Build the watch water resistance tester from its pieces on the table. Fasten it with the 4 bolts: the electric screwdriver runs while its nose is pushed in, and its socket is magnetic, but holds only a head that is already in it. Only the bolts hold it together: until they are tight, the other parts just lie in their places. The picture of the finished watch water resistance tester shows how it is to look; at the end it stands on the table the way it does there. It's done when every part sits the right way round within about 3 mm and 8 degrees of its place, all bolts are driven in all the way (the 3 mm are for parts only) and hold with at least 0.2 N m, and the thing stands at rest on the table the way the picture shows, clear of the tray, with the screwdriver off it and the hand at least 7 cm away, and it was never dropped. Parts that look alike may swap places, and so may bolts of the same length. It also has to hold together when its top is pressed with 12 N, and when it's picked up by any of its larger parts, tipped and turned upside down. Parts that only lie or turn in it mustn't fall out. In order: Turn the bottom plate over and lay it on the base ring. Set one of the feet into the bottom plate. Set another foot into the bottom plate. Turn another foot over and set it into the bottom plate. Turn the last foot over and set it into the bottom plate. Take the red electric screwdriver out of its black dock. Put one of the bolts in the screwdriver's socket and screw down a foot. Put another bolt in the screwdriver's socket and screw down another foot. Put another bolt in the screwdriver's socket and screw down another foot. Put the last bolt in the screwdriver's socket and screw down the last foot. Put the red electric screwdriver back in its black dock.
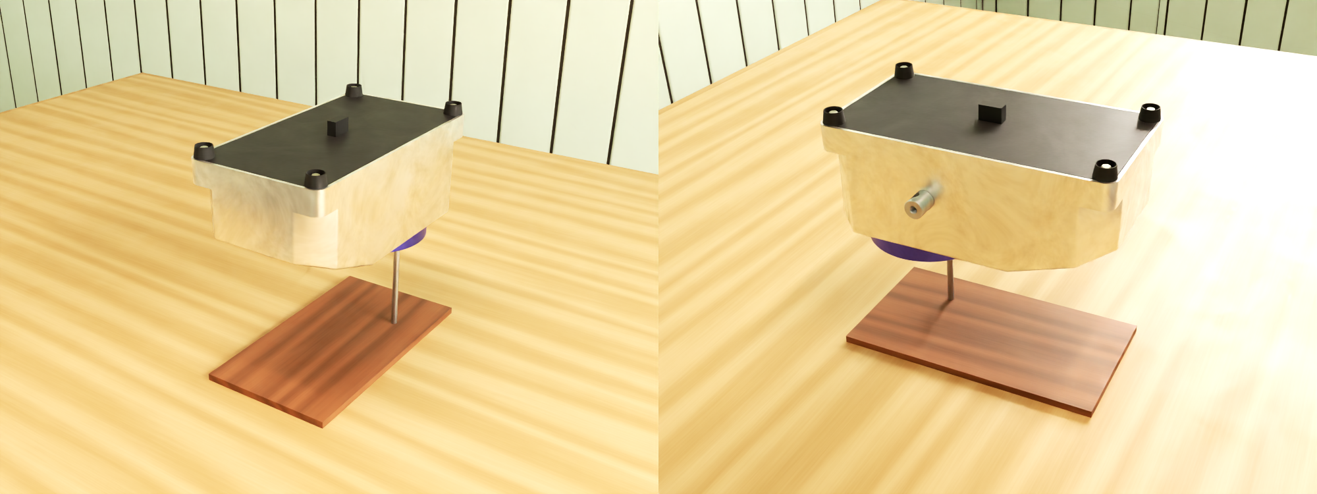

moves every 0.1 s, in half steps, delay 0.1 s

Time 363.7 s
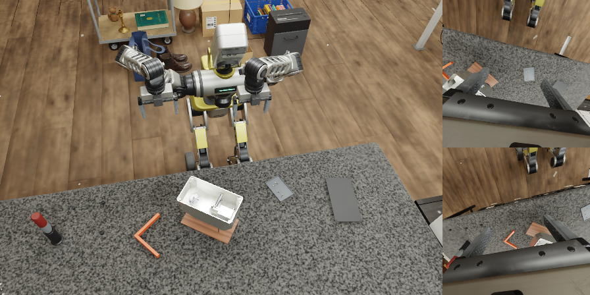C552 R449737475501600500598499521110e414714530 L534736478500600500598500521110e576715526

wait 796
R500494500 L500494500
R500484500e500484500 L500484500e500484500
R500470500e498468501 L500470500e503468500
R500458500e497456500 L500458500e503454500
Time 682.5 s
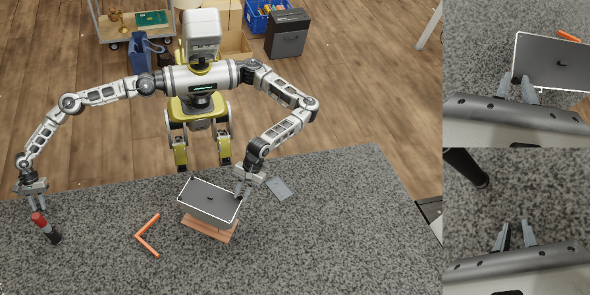C552 R321819416510586450402501481024e360740491 L525775407475586456413500550023e589733483

hold
hold
hold
hold
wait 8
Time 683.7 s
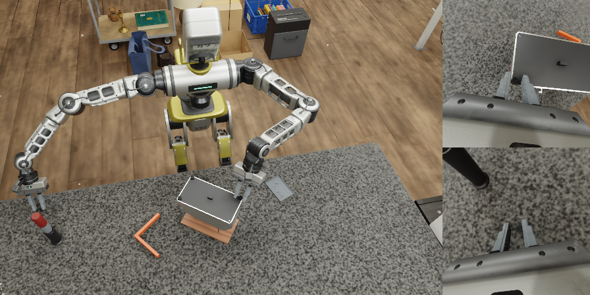C552 R321820416510586451402501481024e360741491 L525776407475586457413500550023e589734483

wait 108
R500506503501500502500
R496514505501498502500
R498518504501498502500
R500516503
R501512502
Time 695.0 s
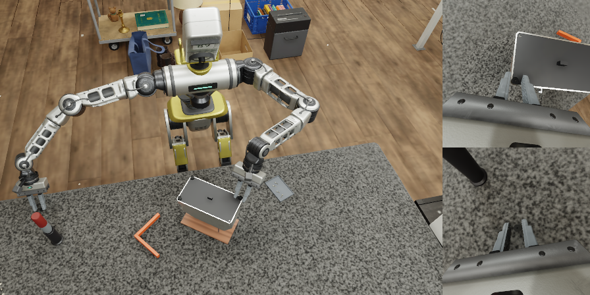C552 R321823417510587451402500480024e360743491 L525776407475586457413500550023e589734483

R500510500
hold
R500502500500500500487
hold
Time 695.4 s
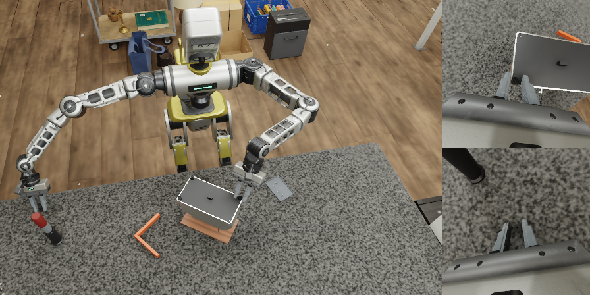C552 R321824417510587451402500480024e361744490 L525776407475586457413500550023e589734483

hold
hold
R500500500500500500495
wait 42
R500494500
R506474501
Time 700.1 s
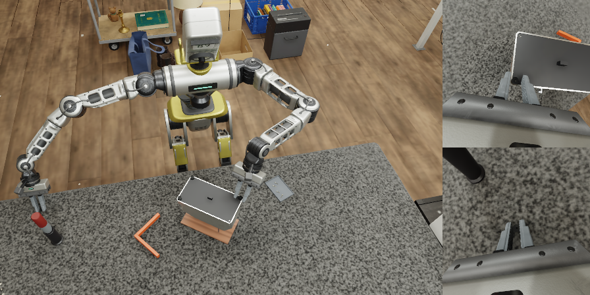C552 R321824417510587451402500480015e361743490 L525776407475586457413500550023e589734483

R517452503502500496500
R542446507507502490500
R564452511513502481500
R575460512517504476500
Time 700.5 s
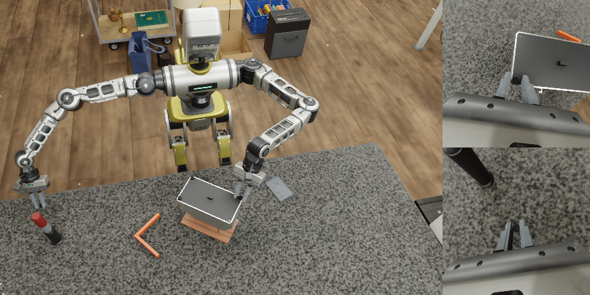C552 R327815418514588454402505481015e358733496 L525776407475586456413500550023e589734483

R575466515521506470500
R572472515521506468500
R571474513521506468500
R574474514521504468500
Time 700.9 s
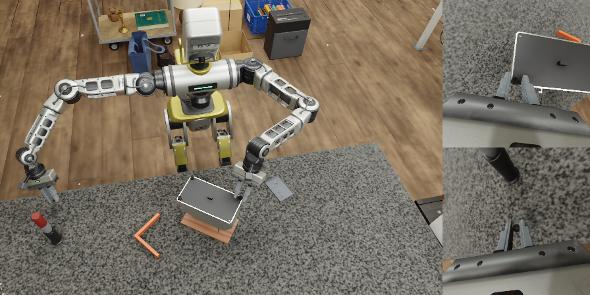C552 R343808421531589466405528487015e358730498 L525776407475586457413500550023e589734483

R574474514519504469500
R574474514519506469500
R575474515522506469500
R575474512522506469500
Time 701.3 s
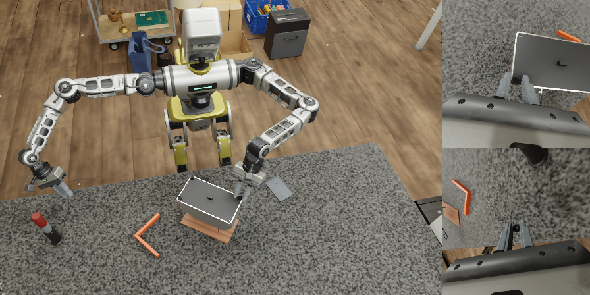C552 R359802424550584478414551497015e358729498 L525776407475586457413500550023e589734483

R574474511519506469500
R573476512519506469500
R573476512521504468500
R574476511521504468500
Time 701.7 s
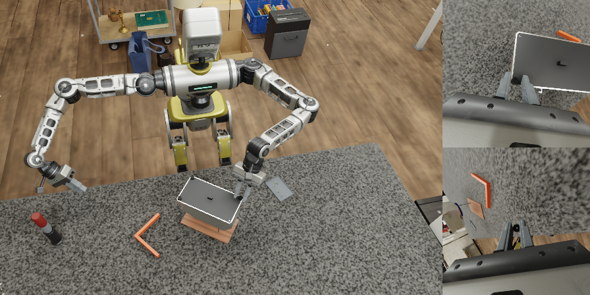C552 R375797427567573488428568510015e358730498 L525776407475586456413500550023e589734483

R573476509521506470500
R573474512521506470500
R571474513521506470500
R570474512519506469500
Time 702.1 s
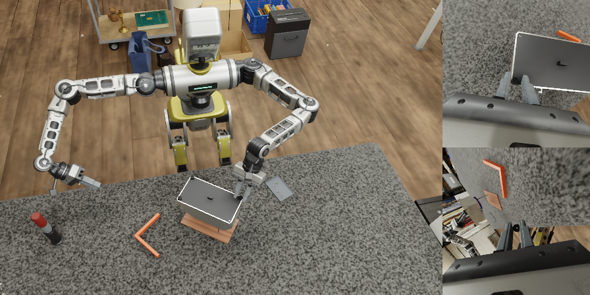C552 R390791429582557495445580524015e358731497 L525776407475586457413500550023e589734483

R571474510519506469500
R571474510521506468500
R571474510522506469500 L500494500
R570474509521506470500 L498474501
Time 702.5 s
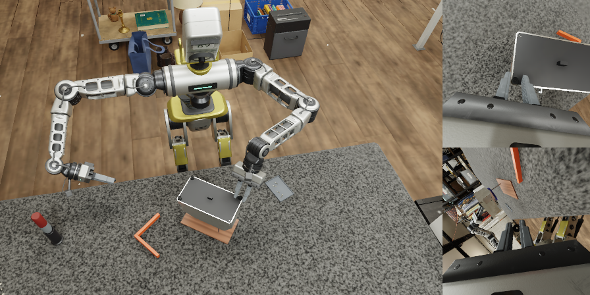C552 R406785431593538498466585539015e358732496 L525776407475586457413500550023e589733483

R569474510519506469500 L492454506500500503500
R569474510519506469500 L475448520498500511500
R567472508521506470500 L458450535494500519500
R567470508521506470500 L445456547493502525500
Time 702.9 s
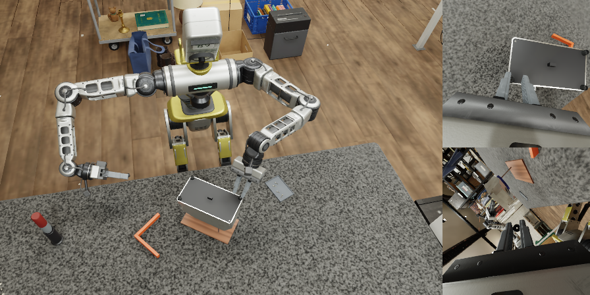C552 R421780433599516498487584553015e358733495 L521766410470584455413496550023e591731484

R567472508519506469500 L437466553494504529500
R566472507519506469500 L435476557493502532500
R568472505521506470500 L435478557493502532500
R566472507521506470500 L436478558492502530500
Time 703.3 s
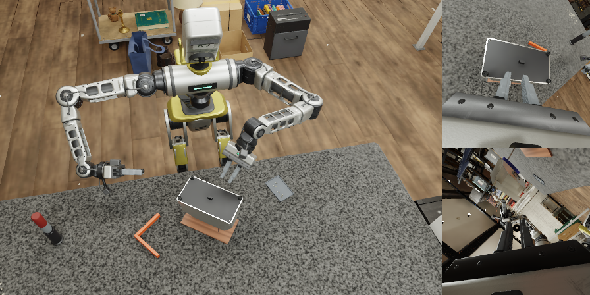C552 R435773435600494495508575566015e359737493 L508760422453573451417480552023e594734487

R565472508521506470500 L434480559492504530500
R565472508521506470500 L433482558492504533500e505520507
R567472508519506472500e510530480 L431484555492502533500
R567472508517504476500 L430484553492502530500
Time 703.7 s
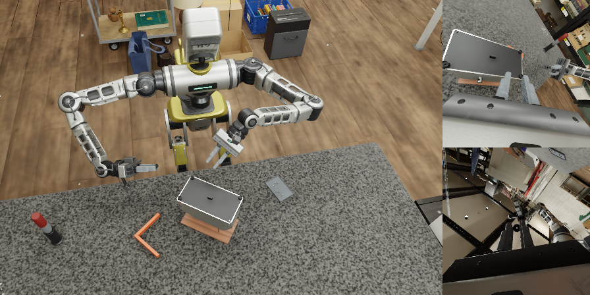C552 R450768436596473488526560576015e360743490 L494755434436557448424465555023e595738488

R565474508512502482500 L427484550492504530500
R552482507507502490500 L426490538493502527500
R536484506 L426496521495502523500
R517492503 L433508496
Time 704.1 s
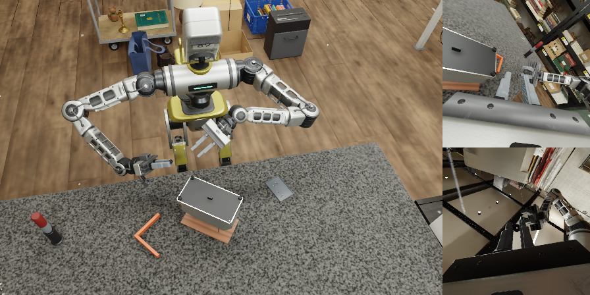C552 R462762438592463484534550579015e363748487 L478752443425540447434453558023e587749483

L444516476499500506500
L457518474
L472514481
L487506489
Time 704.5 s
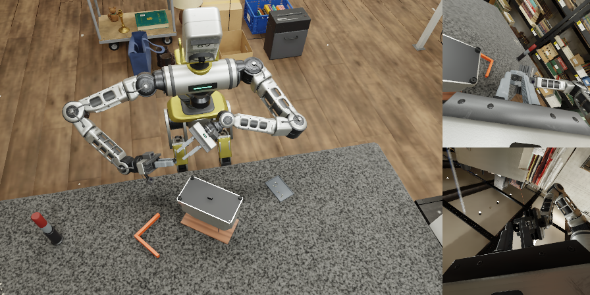C552 R463762438592464484534550579015e363748487 L467755439423536447436451559023e578754478

hold
hold
L501500502
hold
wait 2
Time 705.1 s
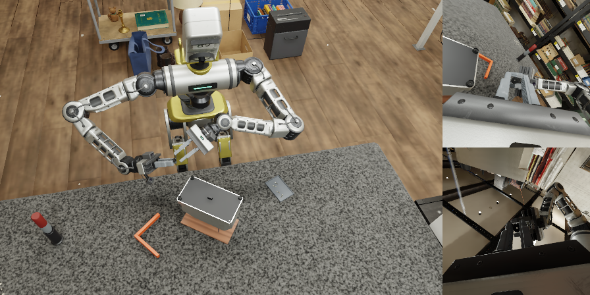C552 R463762438592464484534551579015e363748487 L466756439423536447436451559023e578754478

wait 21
L499502498
L493506497
L486512498
L486512498
L489510498
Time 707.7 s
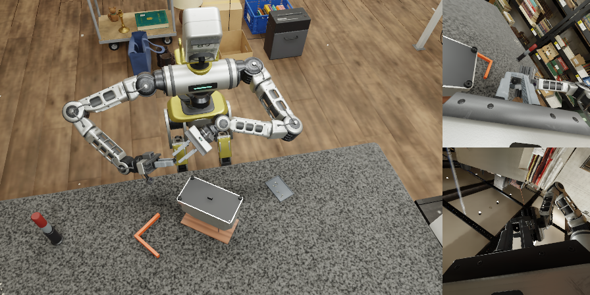C552 R463762438592464484534551579015e363748487 L464758438423536447436451559023e576756477

L493508497
L493506497
hold
L498502501500500500488
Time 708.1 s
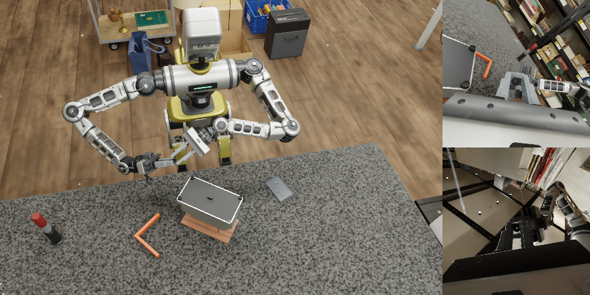C552 R463762438592464484534551579015e363748487 L463759438423536447436451559023e574757476

hold
L500500500
hold
L500500500500500500496
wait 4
Le461598528
hold
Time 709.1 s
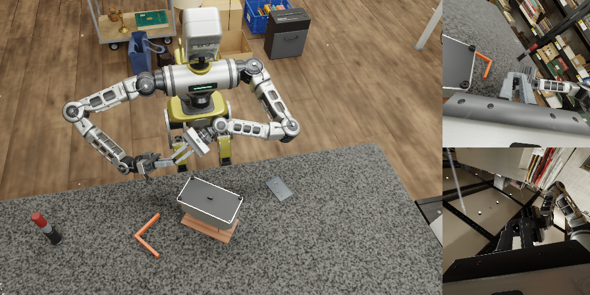C552 R463762438592464484534551579015e363748487 L463759438424536447436451559015e571765478

hold
hold
hold
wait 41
R500500500500500497514
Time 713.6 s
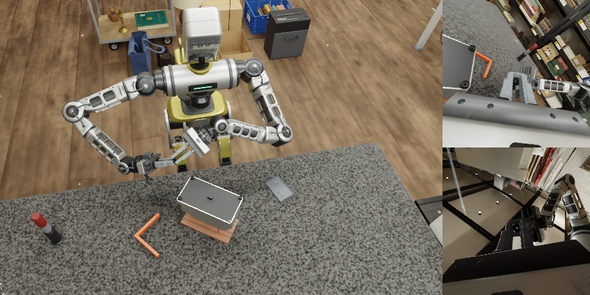C552 R463762438592464484534551579015e363748487 L463759438423536447436451559015e569770480

R500500500500500497511
R500500500500500500500
hold
R496504501 L504496499
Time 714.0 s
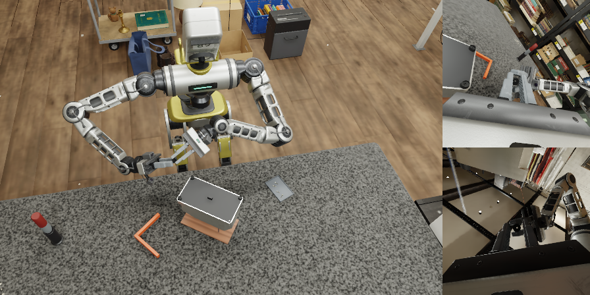C552 R463762438592463484534550579026e363749487 L463759438424536447436451559015e569769480

R480520497 L523482498500502500500
R461534491498500501500 L543474491501502494500
R445536485491500509500 L559480470501504484500
R436532482484500516500 L568492447504506475500
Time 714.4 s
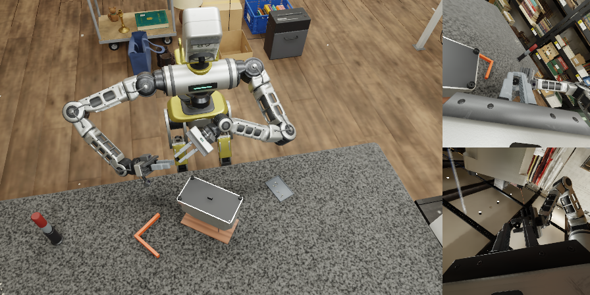C552 R458767437592464484534552579026e362748488 L469756436424539448435452559015e576763480

R437524484479500522500 L570498433503508470500
R442518485476500525503 L569504428504508468500
R447512484474500526500 L565510426504508468500
R447510484474498526504 L563512423504508468500
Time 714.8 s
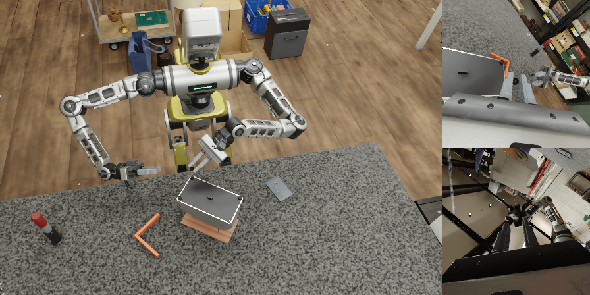C552 R445772433597478489524568569029e360742491 L484756422432556453429466562015e581750478

R448510486473498527500 L562514421504508468500
R446510487473500527503 L562514421504508468500
R446510487474500526500 L563518423503508466500
R445510485474500526503 L564520425503508466500
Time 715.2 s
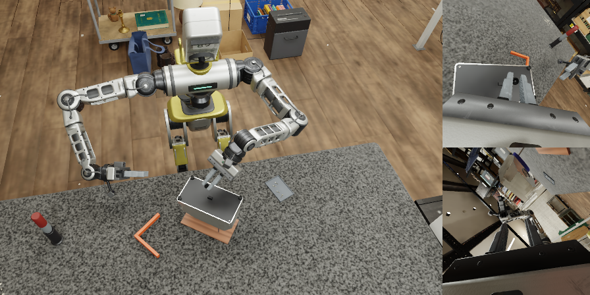C552 R433774430600496492508584554035e359737493 L497759405444572459427481566015e576742474

R447508484474500526500 L565524422502506469500
R447506484473498527503 L562530426502506469500
R446506482473498527500 L552540438501506474500
R444508484474500526503 L539546455502504482500
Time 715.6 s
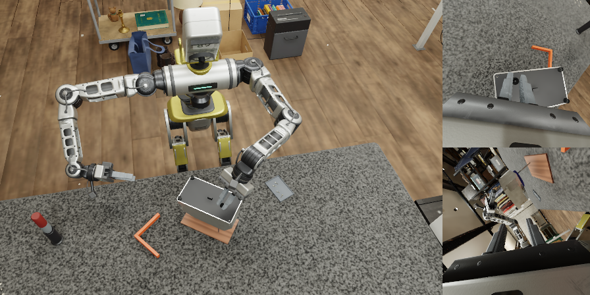C552 R421775427599514492490593536041e358733495 L510765389460584464429496570015e567737469

R444508484474500526500 L521546475500500490500
R444506484473500527500 L507538493499500496500
R444506484473500527500 L502522499
R443506482474500526506
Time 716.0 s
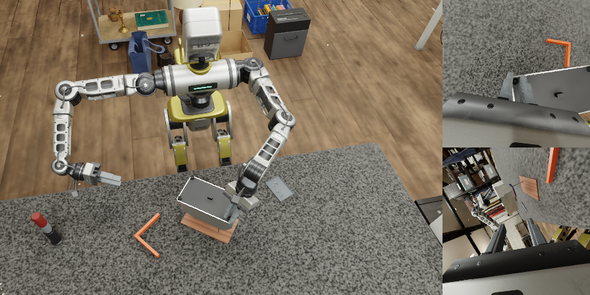C552 R409777424594531487471594517044e358730497 L514773385465587465429500571015e564739468

R443506482474500526500
R444506481474498526500
R443504482473498527500
R443504482473500527505
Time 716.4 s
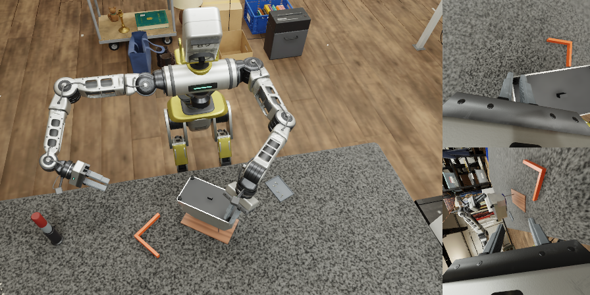C552 R397778420587545481453588498050e358729498 L514774385465587465429500571015e565739468

R443504482474500529500
R443504482475500527500
R440504479474500526500
R440504479474500526500e499502508
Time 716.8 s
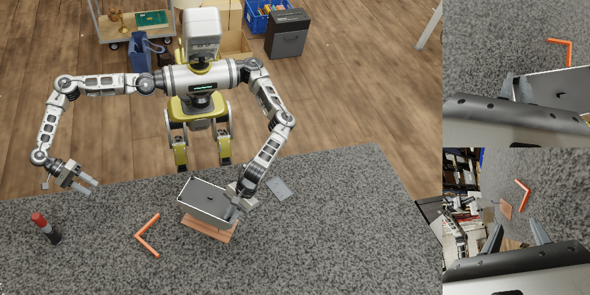C552 R384779416576557470437575482055e358727500 L514774385465587465429500571015e565739468

R442502480473500527500
R442502480473500527500
R442504480474500526500
R442504478474500526500
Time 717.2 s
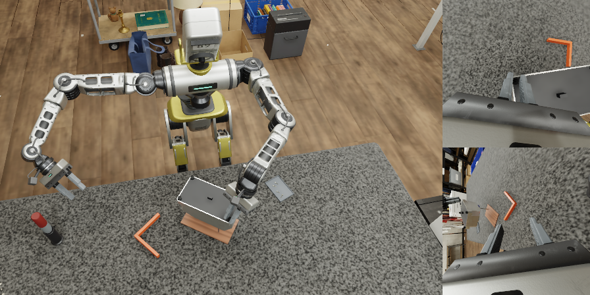C552 R372780411564564458424556469055e357727501 L514773385465587465429500571015e564739468

R442504478473500527500
R444504476473500527500
R443504475474500526500
R443504475474500526500
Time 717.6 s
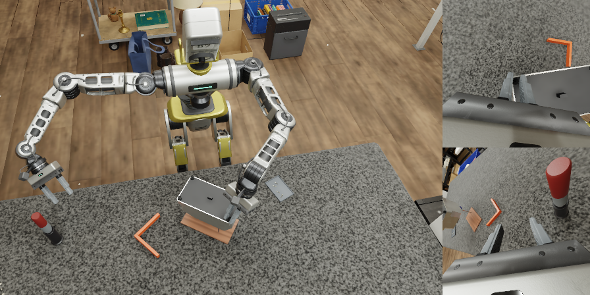C552 R359780406552566445415533459055e357727501 L514773385465587465429500571015e564739468

R443506475473500527500
R442510470474500526500
R442518460479500522500
R454526449484500516500
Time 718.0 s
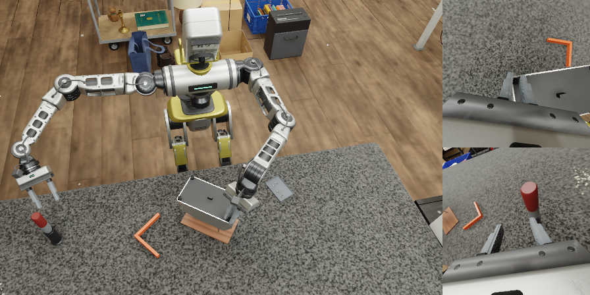C552 R346782400539563433411508455055e358731498 L514773385465587465429500571015e564739468

R486538443491500509500
R515542445
R523538456
R517524468
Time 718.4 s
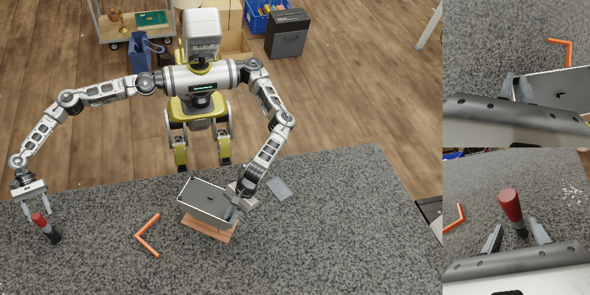C552 R345790389536561430411501454055e361740487 L514774385465587465429500571015e564739468

R508512484
hold
hold
hold
hold
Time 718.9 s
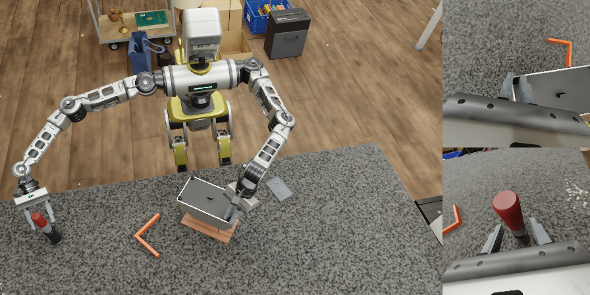C552 R346792386536561430411501455055e362742486 L514774385465587465429500571015e564739468

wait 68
L497502500
L497508500
L497512500
L499510498
hold
